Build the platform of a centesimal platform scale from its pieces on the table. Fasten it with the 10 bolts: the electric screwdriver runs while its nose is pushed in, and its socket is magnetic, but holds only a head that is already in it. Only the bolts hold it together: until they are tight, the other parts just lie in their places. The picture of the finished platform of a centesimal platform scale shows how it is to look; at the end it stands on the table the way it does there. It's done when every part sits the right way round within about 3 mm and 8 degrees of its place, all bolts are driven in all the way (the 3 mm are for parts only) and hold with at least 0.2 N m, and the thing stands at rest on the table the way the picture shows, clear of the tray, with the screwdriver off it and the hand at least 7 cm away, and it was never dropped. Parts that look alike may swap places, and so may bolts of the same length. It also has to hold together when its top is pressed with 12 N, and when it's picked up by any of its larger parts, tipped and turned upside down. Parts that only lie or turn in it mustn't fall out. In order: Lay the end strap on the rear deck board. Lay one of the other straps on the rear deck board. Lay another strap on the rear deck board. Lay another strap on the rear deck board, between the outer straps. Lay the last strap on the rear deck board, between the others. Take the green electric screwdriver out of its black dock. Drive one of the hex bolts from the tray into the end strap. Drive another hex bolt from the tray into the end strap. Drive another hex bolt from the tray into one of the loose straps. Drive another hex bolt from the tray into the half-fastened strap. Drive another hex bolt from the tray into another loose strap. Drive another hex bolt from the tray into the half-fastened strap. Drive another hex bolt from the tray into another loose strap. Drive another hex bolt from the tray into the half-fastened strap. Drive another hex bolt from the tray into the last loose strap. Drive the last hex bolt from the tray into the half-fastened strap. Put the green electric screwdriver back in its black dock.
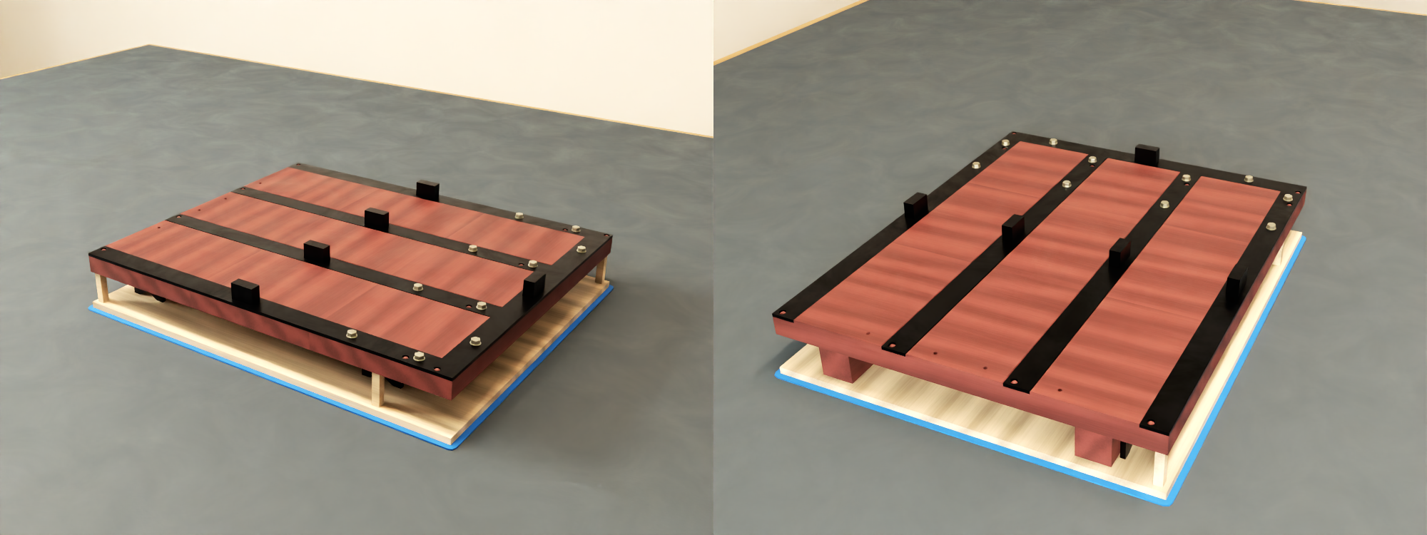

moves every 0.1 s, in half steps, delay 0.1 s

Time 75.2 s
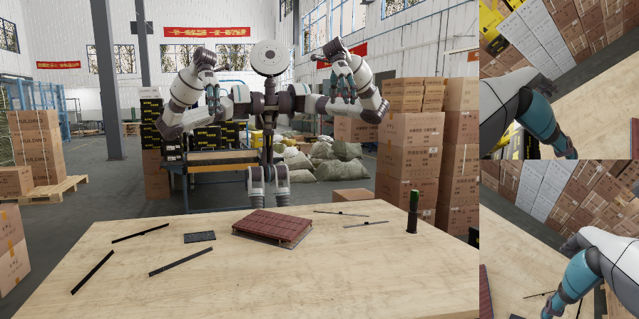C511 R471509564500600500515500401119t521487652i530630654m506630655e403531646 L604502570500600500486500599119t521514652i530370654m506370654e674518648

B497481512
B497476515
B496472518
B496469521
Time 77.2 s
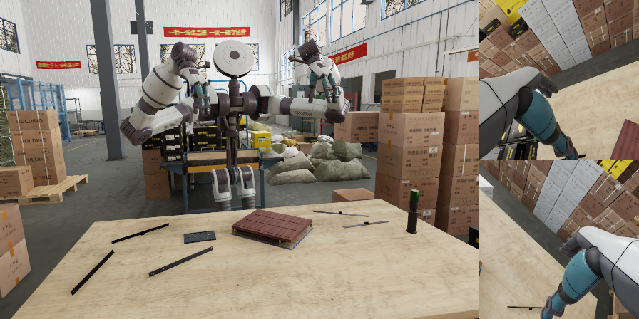C511 R459508544500600500539500408119t521487652i530630654m506630655e374530606 L586501583501600500461500592119t521514652i530370654m506370654e635518677

hold
hold
hold
hold
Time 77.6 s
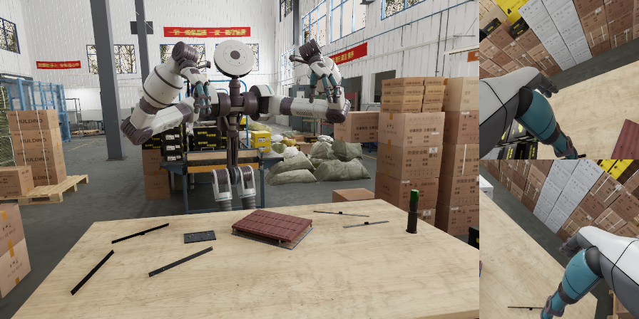C511 R460508544500600500539500408119t521487652i530630654m506630655e374530606 L587501584500600500461500592119t521514652i530370654m506370654e635517677

hold
hold
hold
hold
L500500500
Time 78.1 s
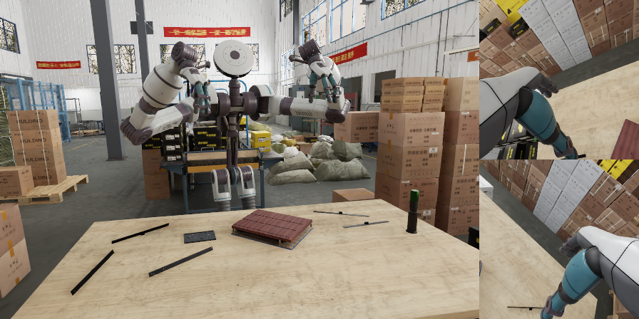C511 R460508544500600500539500408119t521487652i530630654m506630655e374530605 L587501584500600500461500592119t521514652i530370654m506370654e635517677

hold
hold
hold
hold
hold
R500500500
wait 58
Li498500500m500512500
Li495500500m500542491
Li493500499m501567464
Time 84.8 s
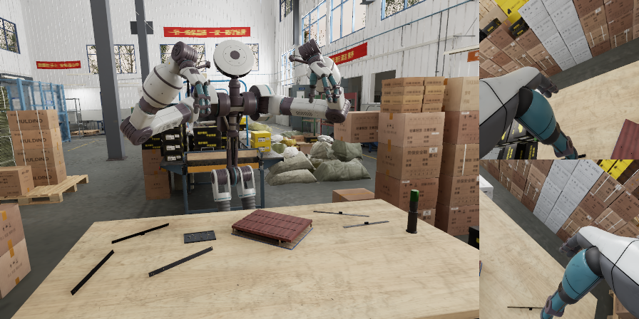C511 R460508544500600500539500408119t521487652i530630654m506630655e374530605 L587501584500600500461500592119t521514652i530370654m506372655e635517677

Li494500499m502560445
Lm501533454
Lm500510474
Lm501502489
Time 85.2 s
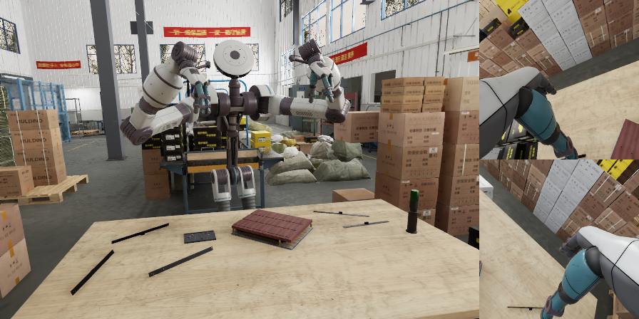C511 R460508544500600500539500408119t521487652i530630654m506630655e374530605 L587501584500600500461500592086t521514652i522371653m507444604e635517677

hold
hold
hold
hold
L502506501e506498509
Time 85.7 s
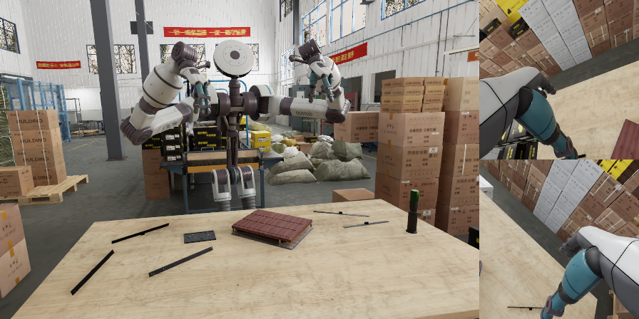C511 R460508544500600500539500408119t521487652i530630654m506630655e374530605 L587501584500600500461500592085t521514652i522371653m508446593e635517677

L509518504e517490526
L519534508e531486548
L530552513e539490564
L539572515498502501500t500497501i499510502
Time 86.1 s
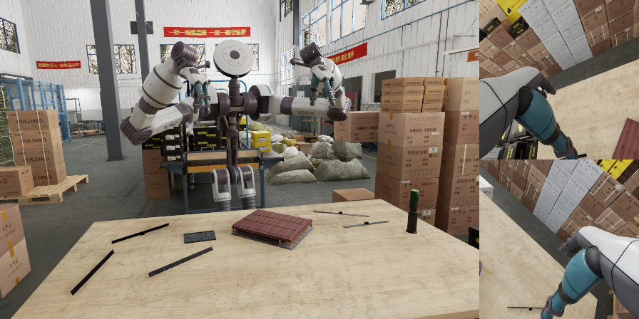C511 R459508544500600500539499408119t521487652i530630654m506630655e374530606 L589506584501600500461501592085t521514652i522371653m508446593e638515682

L548588516t500494501i499514502e533540572
L552596515496502501500t500491501i500515501
L554596515t500489500i500512500
L552596515498502499500t500489500i500511500
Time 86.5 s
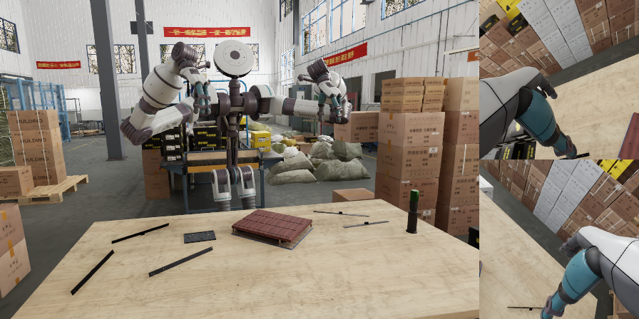C511 R460508544500600500539500408119t521487652i530630654m506630655e374530606 L599525588501600498462502593070t522506653i521386654m508446593e646522697

L554596515498502499500t500489500i500511496
L552596515t500489500i501511490
L552596517498502501500t500490499i502510485e513528575
L550596518496502499500t500490494i503509485
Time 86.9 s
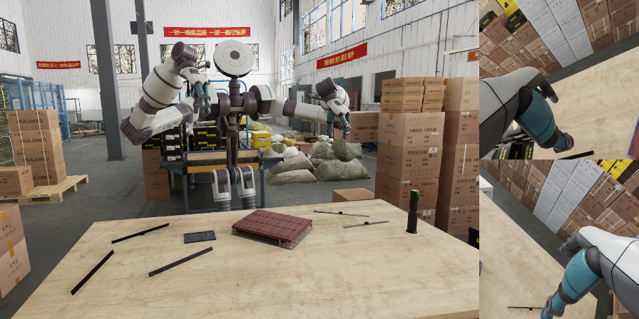C511 R460508544500600500539499408119t521487652i530630654m506630655e374530606 L610545591501600497463503593049t522493653i522402648m508446593e649531712

L549594520t501489486i502509490
L547598521t502489482i502509496
L548598518498502501500t502491486i502510499
L550600516496502501500t501492492i501507500e505514559
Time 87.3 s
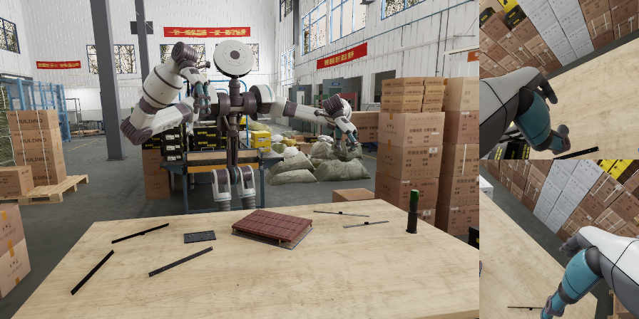C511 R460508544500600500539499408119t521487652i530630654m506630655e374530606 L621565595502600496464505593028t524478638i525413635m508446593e651536726

L552602515t500491498i500505500
L550602516498502499500t500491499i500504500
L549598514
L552600515496502499500t500498500
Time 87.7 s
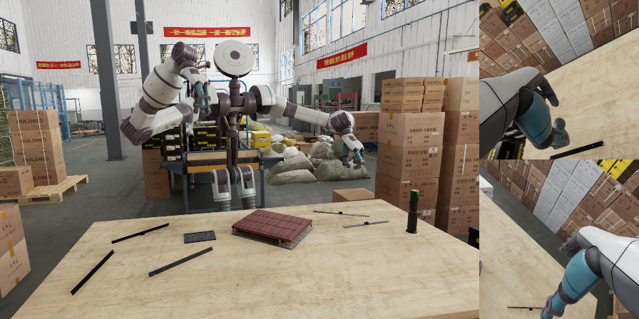C511 R460508544500600500539499408119t521487652i530630654m506630655e374530605 L631587598502600494466506594014t524468633i526420635m508446593e651540737

L550602516t500499500
L548602516t500498500
L544602517498500499500t500496500e493516520
L543604516496502499500t500498499i500503499m500500499
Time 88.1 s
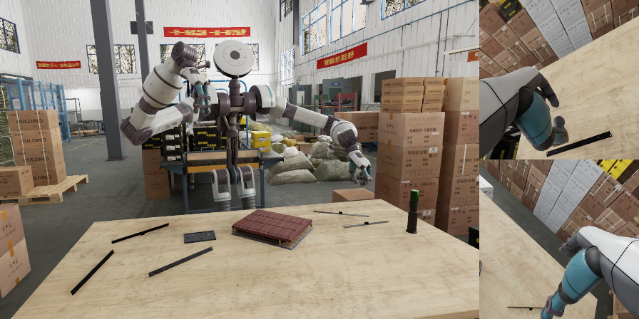C511 R460508544500600500539499408119t521487652i530630654m506630655e374530605 L642608601502600493467507594011t524465633i526421635m508446593e650544743

L543602514t501494498i501507498m500500496
L539606515t501491496i502510496
L536600511498500499500t500500501i500497501m500500501
L532594510i499494502
